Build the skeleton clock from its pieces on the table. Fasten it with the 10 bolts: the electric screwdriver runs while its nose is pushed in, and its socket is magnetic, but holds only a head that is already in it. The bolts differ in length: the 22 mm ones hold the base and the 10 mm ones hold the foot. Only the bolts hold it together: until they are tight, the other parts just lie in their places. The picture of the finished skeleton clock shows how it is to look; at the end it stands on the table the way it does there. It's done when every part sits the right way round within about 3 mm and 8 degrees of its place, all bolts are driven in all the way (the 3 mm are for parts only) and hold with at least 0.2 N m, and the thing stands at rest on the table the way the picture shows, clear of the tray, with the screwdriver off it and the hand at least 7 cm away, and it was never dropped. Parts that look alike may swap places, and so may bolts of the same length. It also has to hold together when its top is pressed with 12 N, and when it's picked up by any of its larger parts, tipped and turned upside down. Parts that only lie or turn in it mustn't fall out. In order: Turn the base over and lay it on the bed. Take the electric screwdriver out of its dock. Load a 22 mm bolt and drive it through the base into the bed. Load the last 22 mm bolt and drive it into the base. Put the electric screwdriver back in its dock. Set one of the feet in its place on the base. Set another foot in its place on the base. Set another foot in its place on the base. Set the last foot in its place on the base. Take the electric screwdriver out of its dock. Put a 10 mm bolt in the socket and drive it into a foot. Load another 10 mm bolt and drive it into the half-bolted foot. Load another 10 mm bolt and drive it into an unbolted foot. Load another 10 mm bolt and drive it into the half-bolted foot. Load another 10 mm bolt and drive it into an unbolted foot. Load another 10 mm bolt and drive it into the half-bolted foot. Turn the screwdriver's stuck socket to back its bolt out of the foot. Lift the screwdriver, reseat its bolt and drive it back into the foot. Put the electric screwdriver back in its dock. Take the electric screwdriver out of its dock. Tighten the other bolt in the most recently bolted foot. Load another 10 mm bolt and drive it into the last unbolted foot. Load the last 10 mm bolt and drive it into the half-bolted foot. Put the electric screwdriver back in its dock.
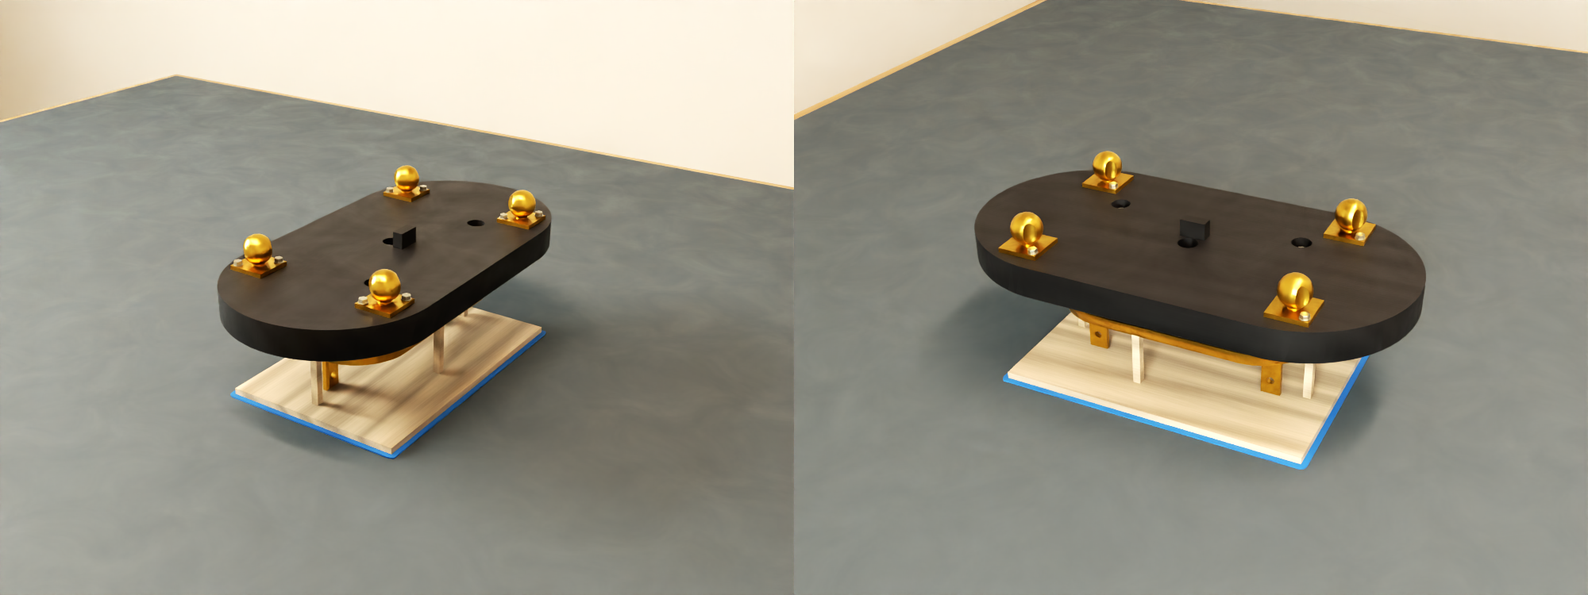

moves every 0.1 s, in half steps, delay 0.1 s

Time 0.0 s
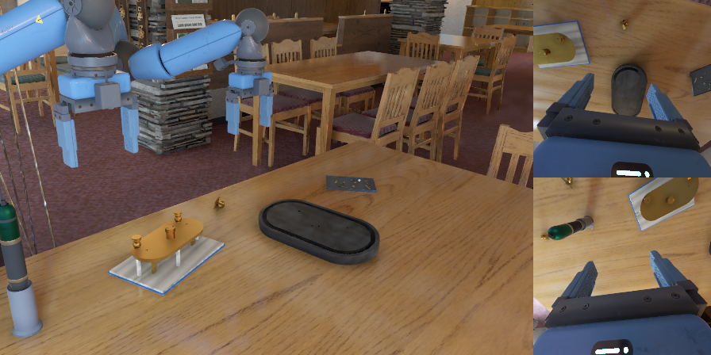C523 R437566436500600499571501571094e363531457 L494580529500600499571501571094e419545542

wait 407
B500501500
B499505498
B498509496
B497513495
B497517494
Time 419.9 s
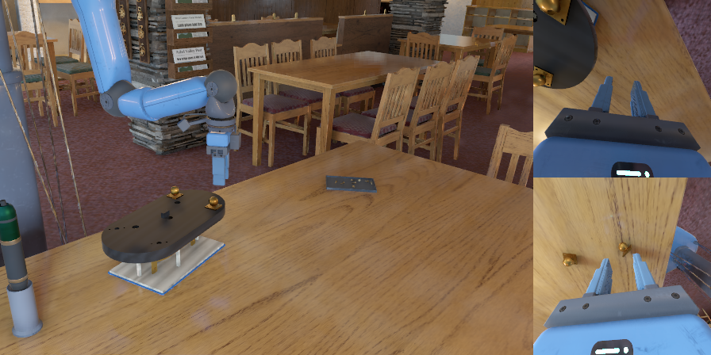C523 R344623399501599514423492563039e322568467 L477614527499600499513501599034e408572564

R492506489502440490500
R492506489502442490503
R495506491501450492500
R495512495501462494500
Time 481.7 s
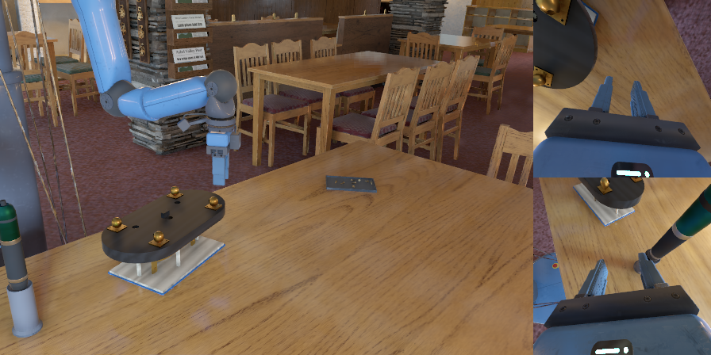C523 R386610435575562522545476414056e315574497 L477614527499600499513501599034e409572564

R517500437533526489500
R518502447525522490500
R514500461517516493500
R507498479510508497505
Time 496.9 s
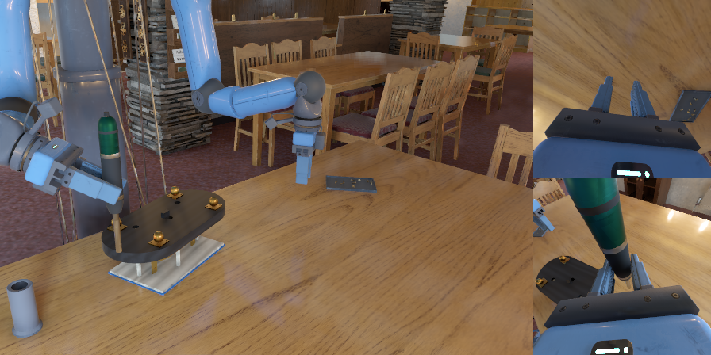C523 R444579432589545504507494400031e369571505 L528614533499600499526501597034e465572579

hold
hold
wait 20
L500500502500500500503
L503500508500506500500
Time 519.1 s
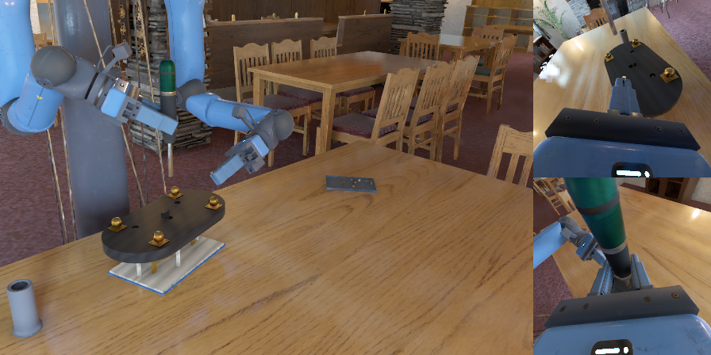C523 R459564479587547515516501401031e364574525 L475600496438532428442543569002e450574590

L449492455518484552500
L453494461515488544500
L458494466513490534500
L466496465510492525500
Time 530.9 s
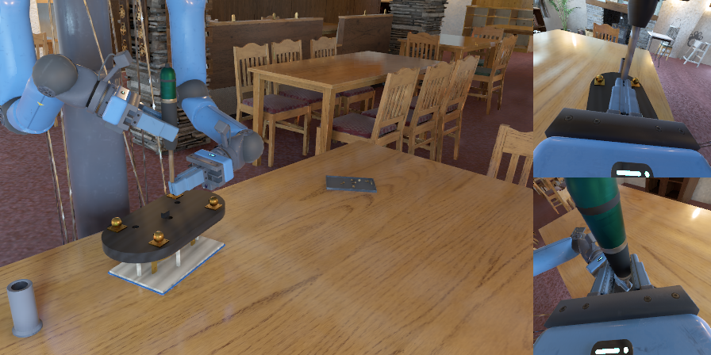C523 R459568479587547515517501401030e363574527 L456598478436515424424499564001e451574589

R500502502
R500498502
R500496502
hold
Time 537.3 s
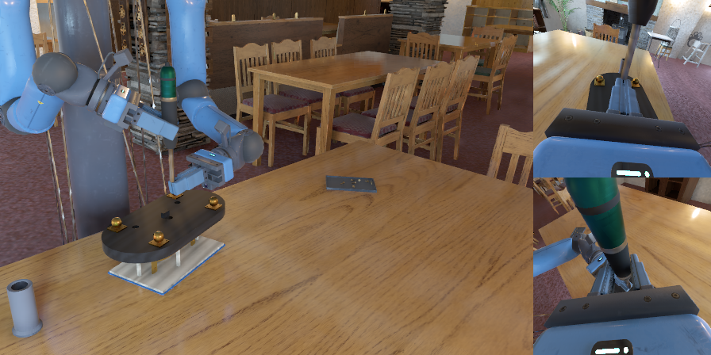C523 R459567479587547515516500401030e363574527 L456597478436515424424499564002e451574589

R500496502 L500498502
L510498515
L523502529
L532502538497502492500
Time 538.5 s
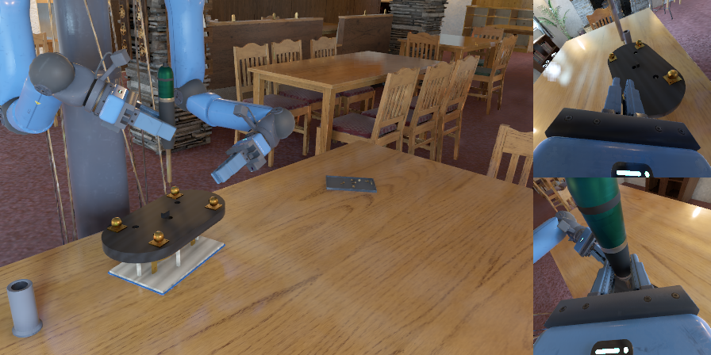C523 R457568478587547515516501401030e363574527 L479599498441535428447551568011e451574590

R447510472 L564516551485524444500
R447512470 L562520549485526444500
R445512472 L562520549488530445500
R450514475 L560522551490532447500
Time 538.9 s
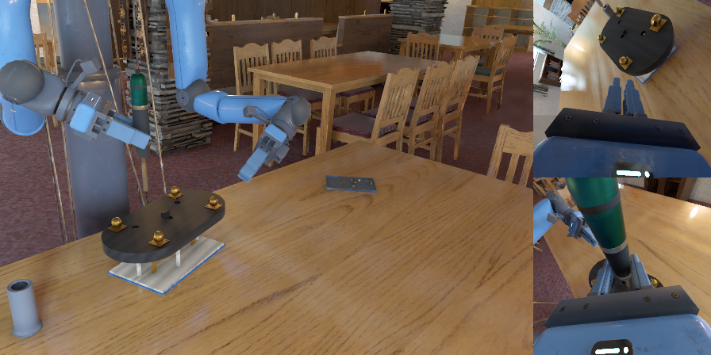C523 R445570472587546515516501401030e362574529 L493603509447551433487574566011e454574588

R458516478 L559524556490532447500
R471520484 L558524560490534447500
R482522491 L556524562492538449500
R491526495 L554526561494540450500
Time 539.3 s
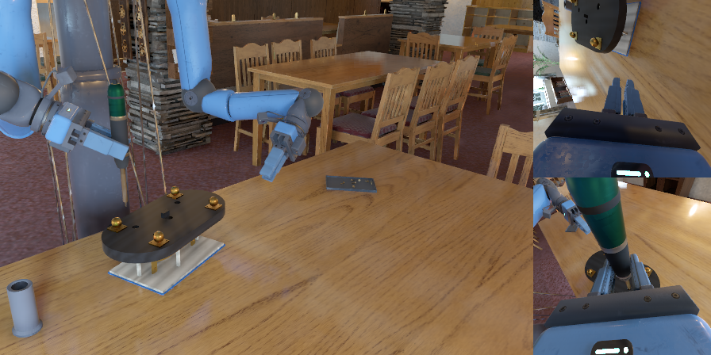C523 R437574467587546515517501401030e362574529 L506608522455566440533575558011e458574587

R498528498 L554526561497540452500
R500518500 L554526561497542454500
R500506500 L556524562499546454500
L554524565499548456500
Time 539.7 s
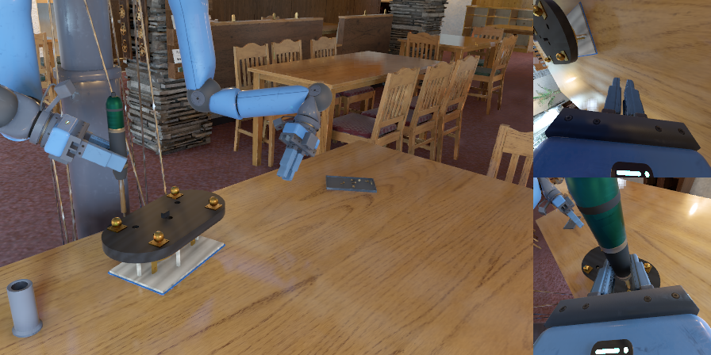C523 R436579467587546515517501401030e361574531 L518614535464579450572558539011e461574586

L554524565502548459500
L554522563504548461500
L554518563504550461500
L552518565506552463500
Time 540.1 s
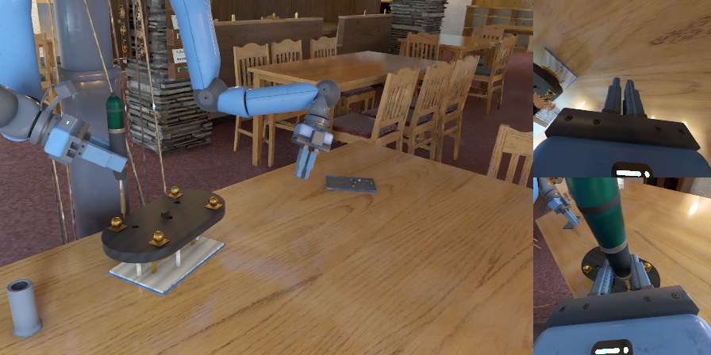C523 R437579467587547515517501401030e361574531 L530619549474589462595531508011e466573586

L552516565509554466500
L555514566509554468500
L557512568510554470500
L557510566512556474500
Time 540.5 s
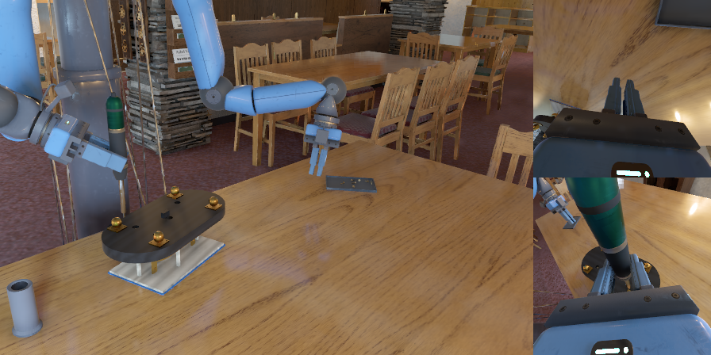C523 R437579467587547515517501401030e361574531 L541622564485596475595507470011e470572587

L556508562514558476500
L556506560515558478500
L553502559515556481503
L551500553514550486500
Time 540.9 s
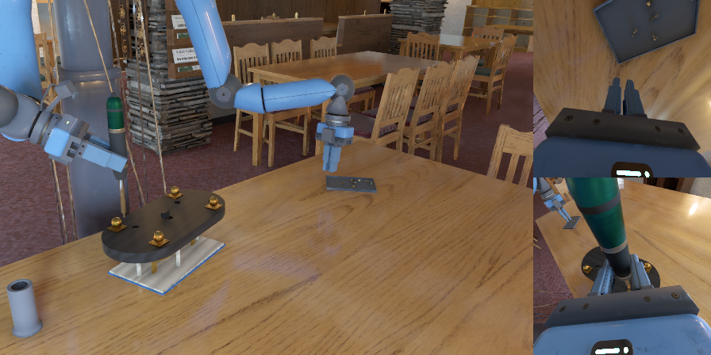C523 R437579467587547515517501401030e361574531 L554624577494599489574497433011e476571588

L541502546513542490500
L528512534511530492496
L513522520505516495500
L505518509502508498500
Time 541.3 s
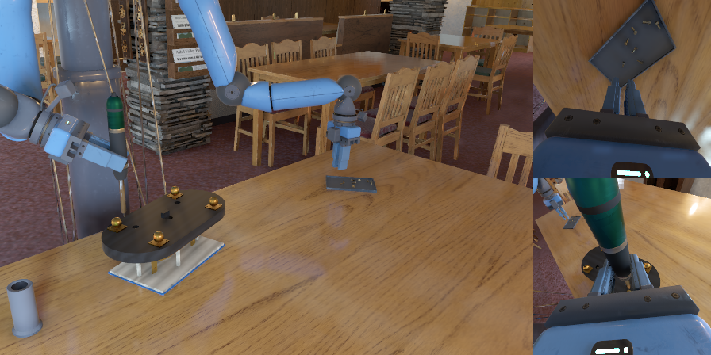C523 R437579467587547515517501401030e361574531 L561626586499600498553499415014e481569589

L500506502502502498500
hold
hold
hold
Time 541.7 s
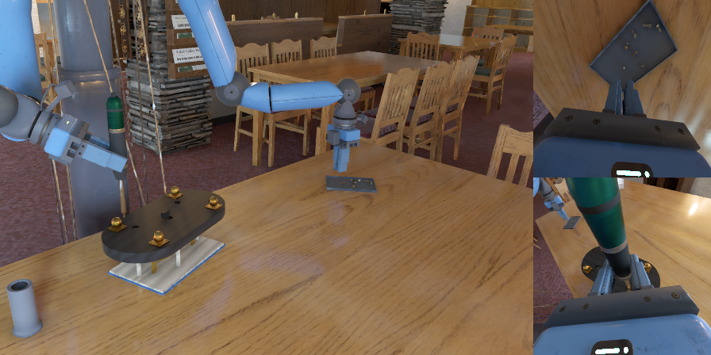C523 R437579467587547515517501401030e361574531 L562627586501600499552499414010e481569589

hold
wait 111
L500500502
R500502502 L502516502
R499508504 L502534502
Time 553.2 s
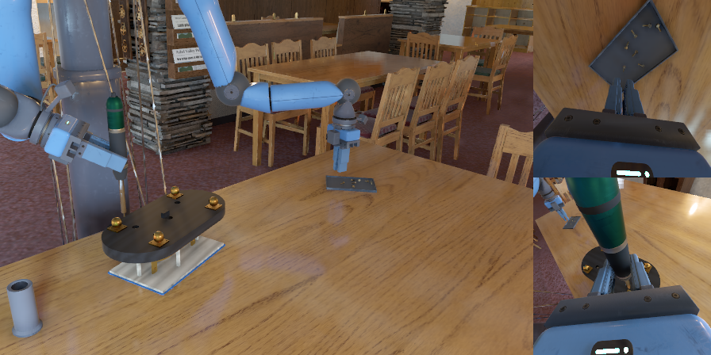C523 R437579467587547515517501401030e361574531 L562628587501600499552499414010e481569589

R497512505 L502542502
R497514505 L500540502
R497514505 L500530500
R497512505 L500520498
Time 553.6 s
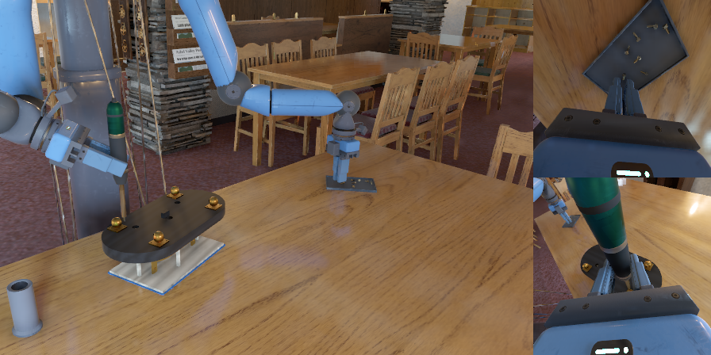C523 R436583468587547515517501401030e361574532 L562637587500600499552499414010e482569589

R497510505 L500512498
R498508502 L498510500500500500490
R500506500
R500504500
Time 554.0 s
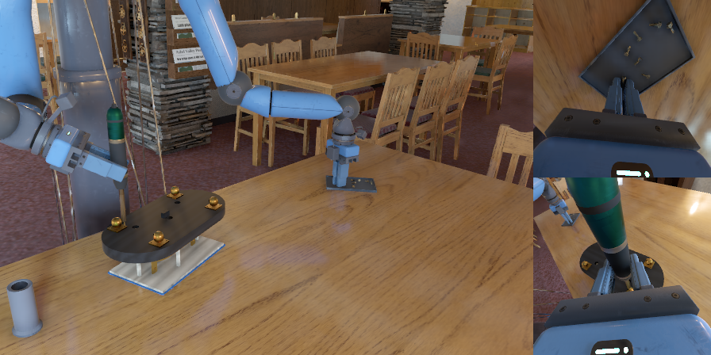C523 R436585468587546515517501401030e361574534 L562639586501600499552499414010e482569589

R500504500
R502506500
R502508500
hold
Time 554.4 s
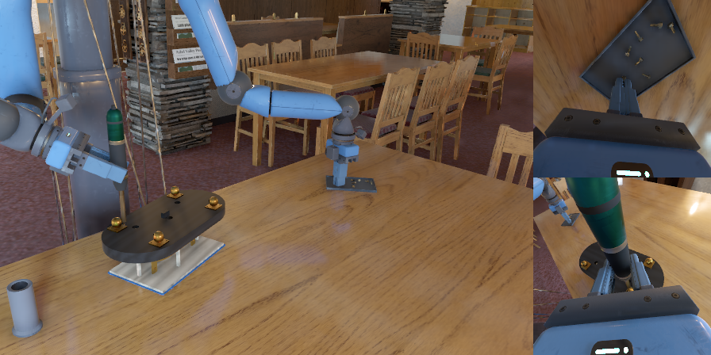C523 R436586468587546515517501401030e361574534 L562639587501600499552499415002e482569589

hold
hold
hold
hold
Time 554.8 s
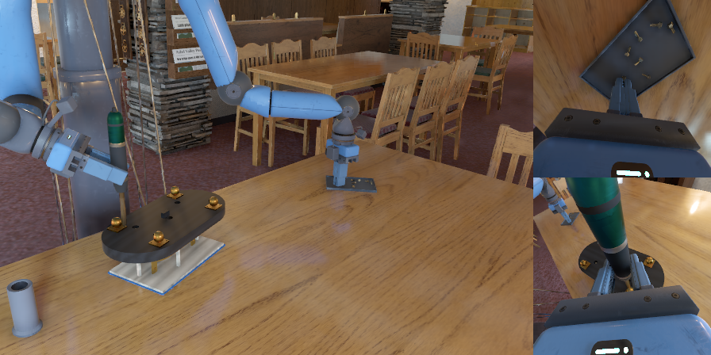C523 R436587468587547515517501401030e360574534 L562639587501600499552499415002e482569589

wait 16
R500500502
R500502502
R500504502
hold
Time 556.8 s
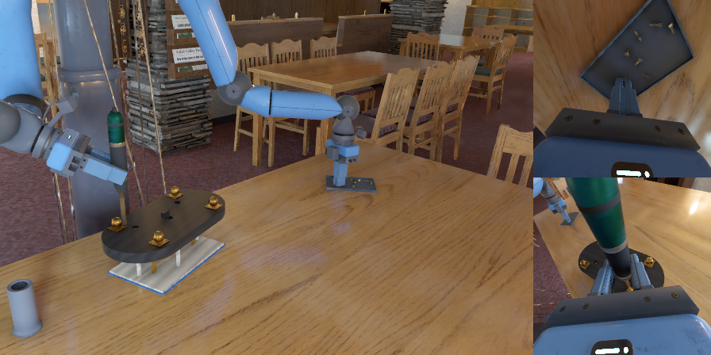C523 R436587468587546515517501401030e360574534 L562639587501600499552499415002e482569589

R500504500
hold
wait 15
R500508500
hold
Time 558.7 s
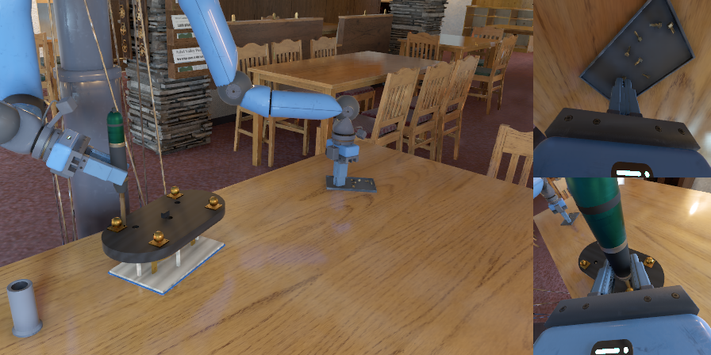C523 R436587468587546515517501401030e360574534 L562639587501600499552499414002e482569589

R502508500
R502510502
hold
hold
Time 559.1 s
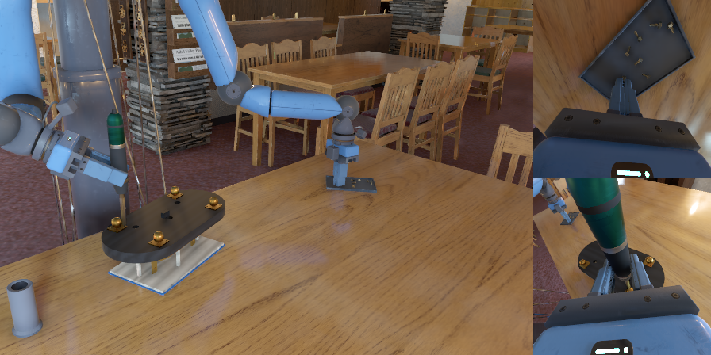C523 R436587468587546515517500401030e360574534 L562639587501600499552499414002e482569589

R500510500
hold
R502510500
R502510502
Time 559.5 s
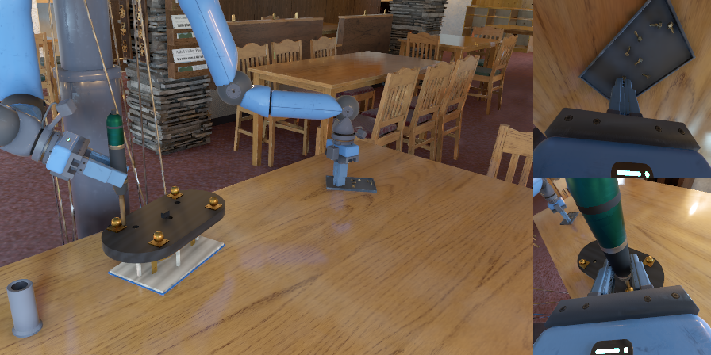C523 R436588468588546515517500401030e360574534 L562639587501600499552499414002e482569589

hold
R502512502
hold
hold
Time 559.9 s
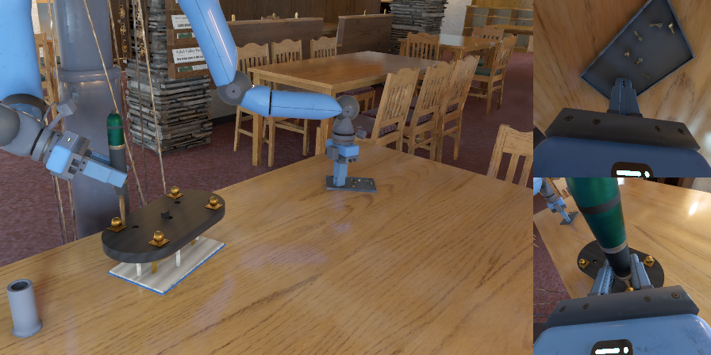C523 R436588468587546515517500401030e360574534 L562639587501600499552499414002e482569589

hold
hold
R502512502
hold
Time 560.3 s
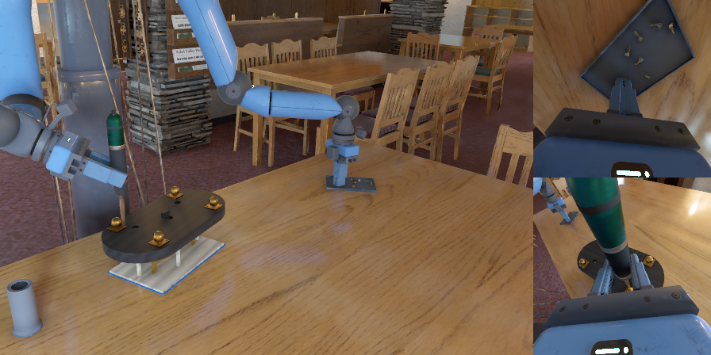C523 R436588468587546515517500401030e360574534 L562639587501600499552499414002e482569589

hold
R502512502
hold
R502512502
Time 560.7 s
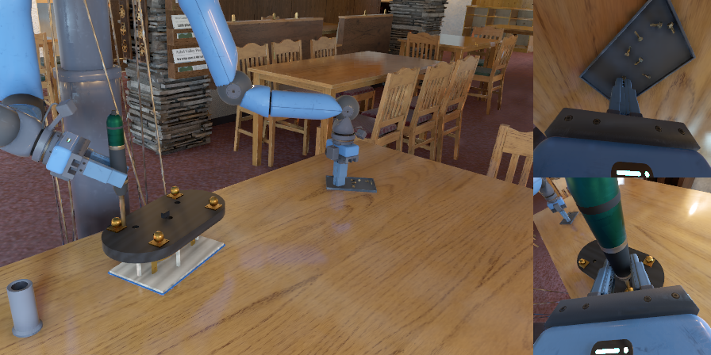C523 R436588468588546515517500401030e360574534 L562639587501600499552499414002e482569589

hold
R502514502
hold
R502512502
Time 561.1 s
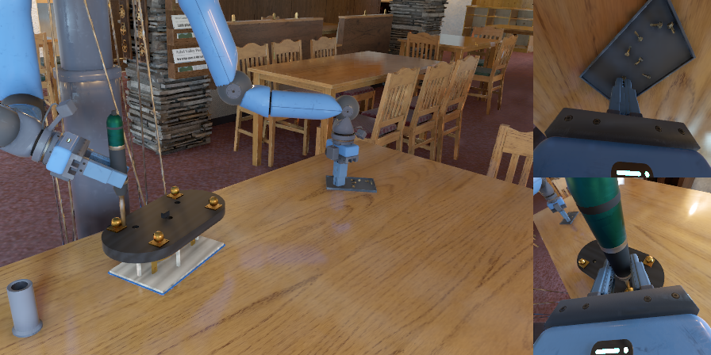C523 R436588468588546515517500401030e360574534 L562639587501600499552499414002e482569589

hold
hold
R502512502 L500502500
hold
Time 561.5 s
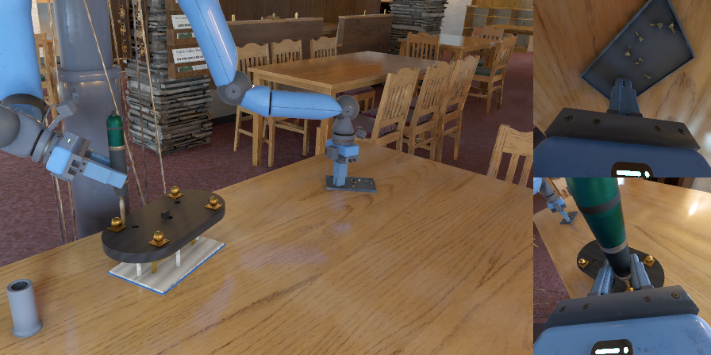C523 R436588468588546515517500401030e360574534 L562639587501600499552499414002e482569589

R502512502
hold
R502514502
hold
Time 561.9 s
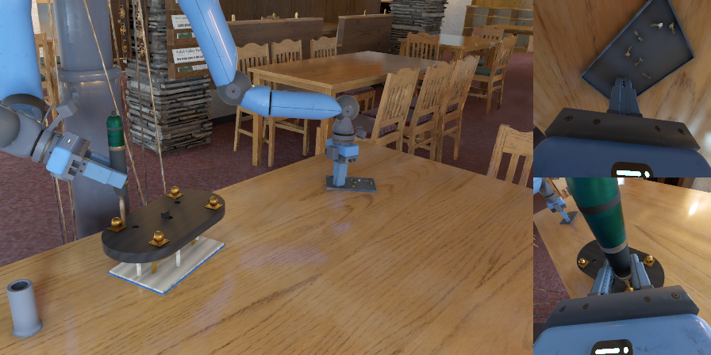C523 R436588468588546515517500401030e360574534 L562639587501600499552499414002e482569589

R502512502
hold
hold
R502512502
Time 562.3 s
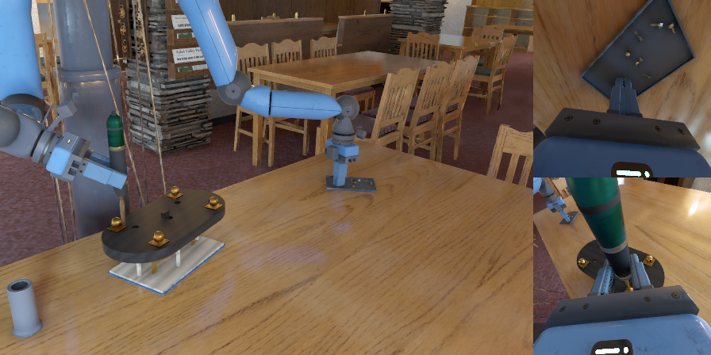C523 R436589468588546515517500401030e360574534 L562639587501600499552499414002e482569589

hold
R502512502
hold
hold
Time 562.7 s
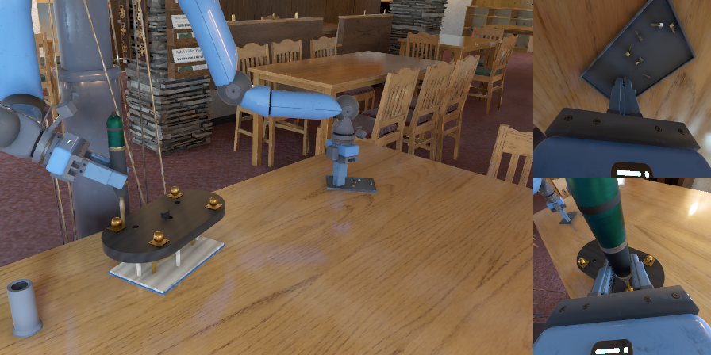C523 R436589468588546515517500401030e360574534 L562639587501600499552499414002e482569589

R502512502
hold
hold
hold
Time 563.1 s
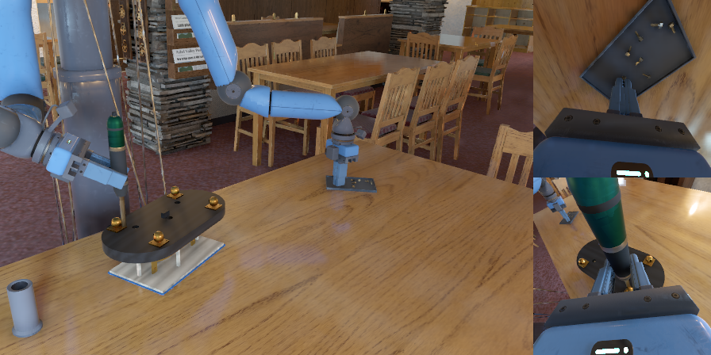C523 R436589468588546515517500401030e360574534 L562639587501600499552499414002e482569589

hold
R502512502502500502500
hold
hold
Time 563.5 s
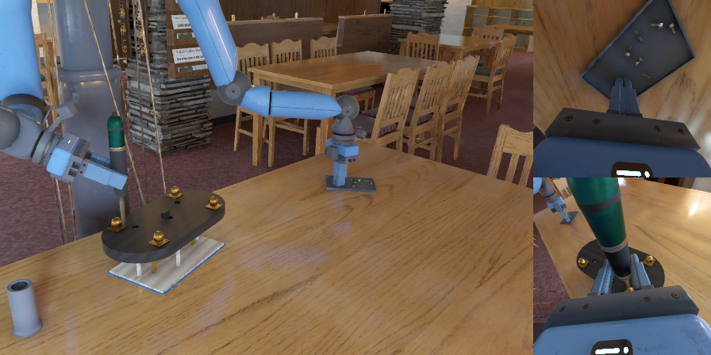C523 R436589468588546515517500401030e360574534 L562639587501600499552499414002e482569589

R502514502
hold
R502512502
hold
hold
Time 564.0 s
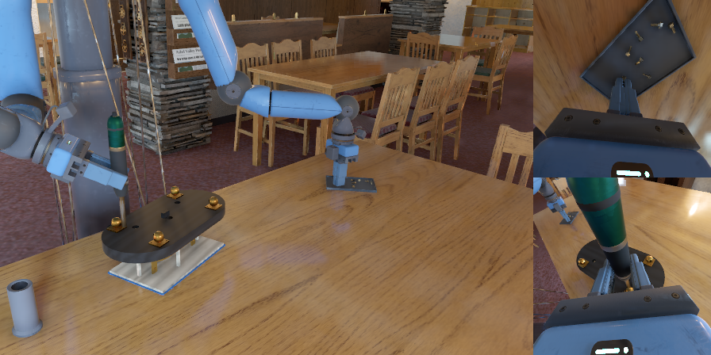C523 R436589468588546515517500401030e360574534 L562639587501600499552499414002e482569589

hold
hold
hold
hold
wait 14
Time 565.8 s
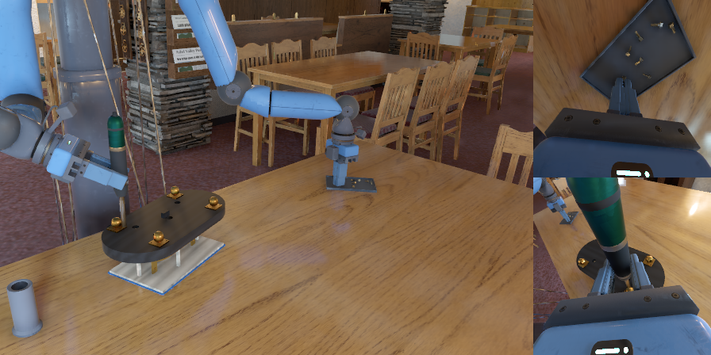C523 R436589468588546515517500401030e360574534 L562639587501600499552499414002e482569589

hold
hold
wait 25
L500502498500498500500
R500506502 L497490494498494502500
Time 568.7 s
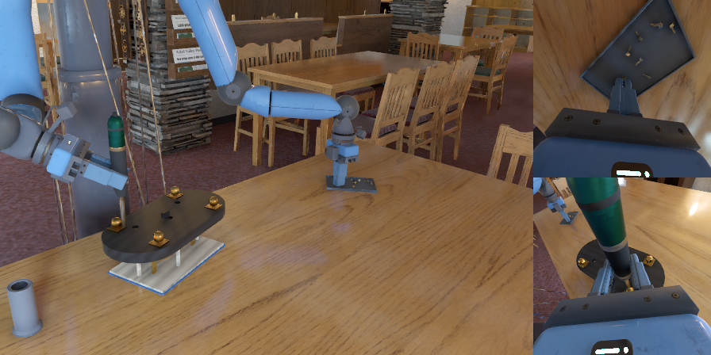C523 R436589468588546515517500401030e360574534 L562639587501600499552499415002e482569589

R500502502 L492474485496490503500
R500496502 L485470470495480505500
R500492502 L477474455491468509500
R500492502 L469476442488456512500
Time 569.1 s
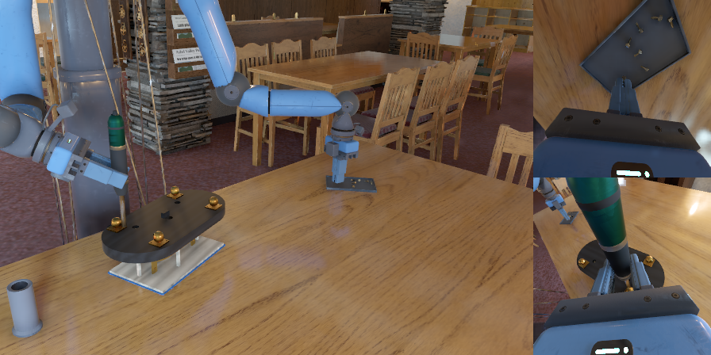C523 R436588468587546515517500401030e360574534 L560635583499600497559498420002e481569588

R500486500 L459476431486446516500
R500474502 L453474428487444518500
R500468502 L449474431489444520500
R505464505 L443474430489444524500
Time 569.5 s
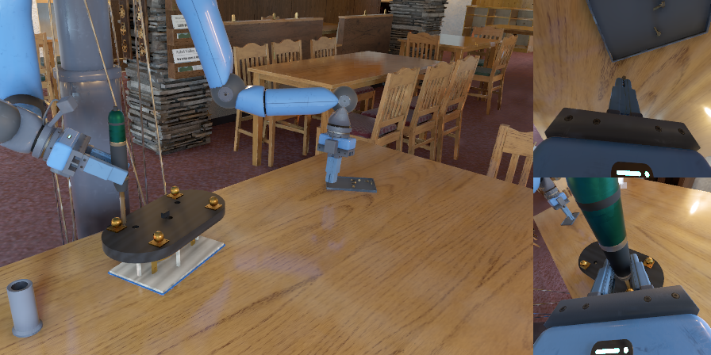C523 R436585468587547515517501401030e361574534 L552630569491599486585500447002e477570586

R511460508 L438474428490444528500
R524460511 L439474430492444529500
R537464515 L439476434495446531500
R543466520 L438476437495448533500
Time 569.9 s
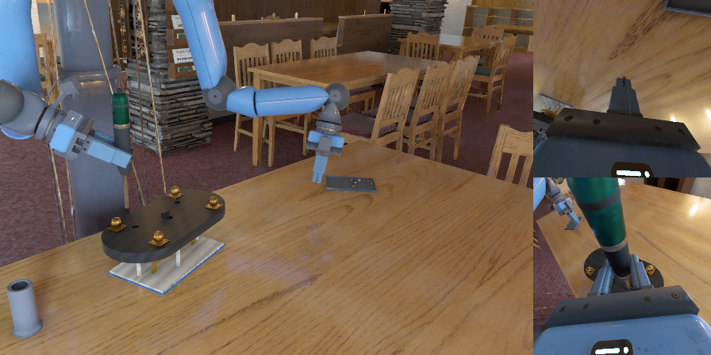C523 R439577470587547515517501401030e361574532 L539624554480594473598517487002e471572585

R546466523 L436474439497448535500
R544464524 L432472442500448536500
R540464522 L428472442500450538500
R535468519 L426470442500452540500
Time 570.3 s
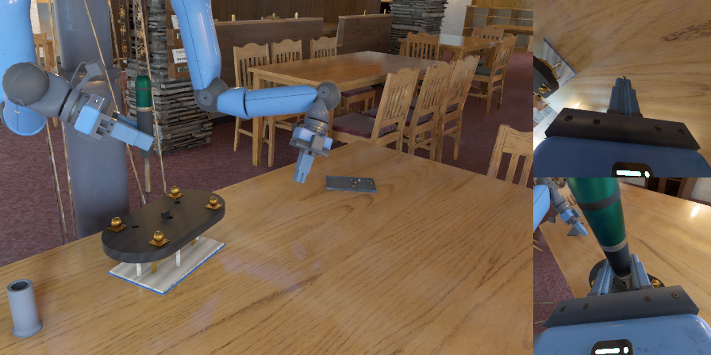C523 R449570474587547515517501401030e362574529 L524618540469587462588541524002e466573585

R533472517500498498500 L428470442502454542500
R527476516 L428474442505456544500
R520482513 L428476442505456546500
R513492508 L429478446507458547500
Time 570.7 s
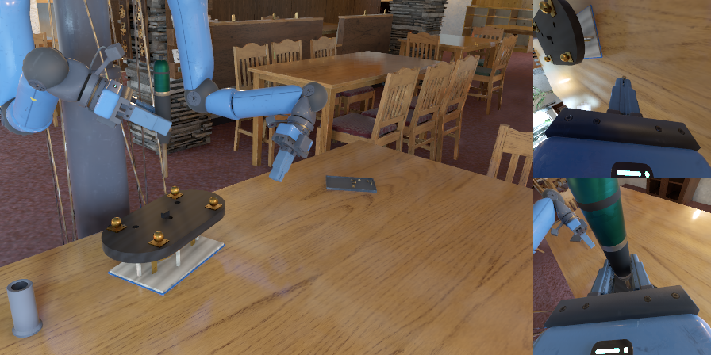C523 R456564478587546516517501402030e364574526 L509612527459577452558563552002e459574586

R509500505 L431478448507460547500
L432480450510462549500
L434482449510464551500
L438482449512466551500
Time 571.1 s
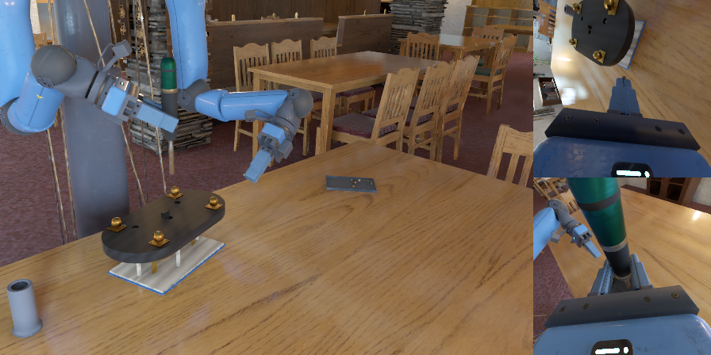C523 R459564479587546516517501402030e364574525 L493607516449564443514572568002e453574588

L441482446512466553500
L443482448514468552500
L446484450514472554500
L447484447514474554500
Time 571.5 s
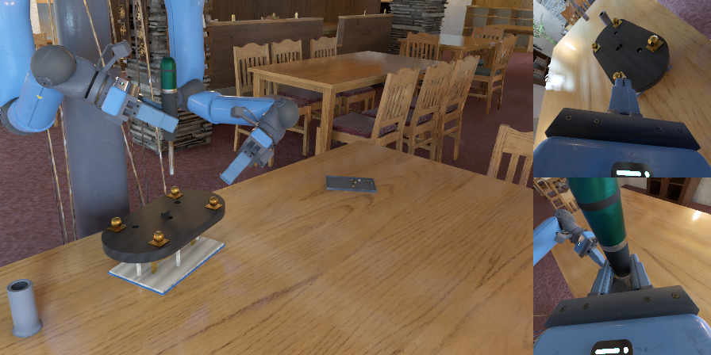C523 R459564479587546516517501402030e364574526 L480603504441548435469561573002e450574590

L447482447515476556500
L450482449515478556500
L453486455514480554500
L459492460514482549500
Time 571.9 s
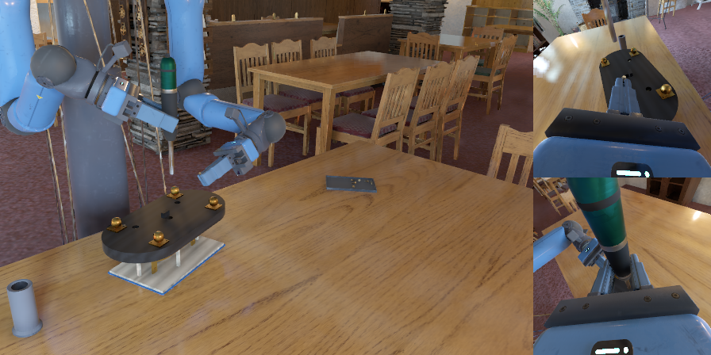C523 R459564479587546516517501402030e364574526 L468599493436530429437532571002e450574591

L468496464512486541500
L472498466508490529500
L474498465505494519500
L475498467502496510500
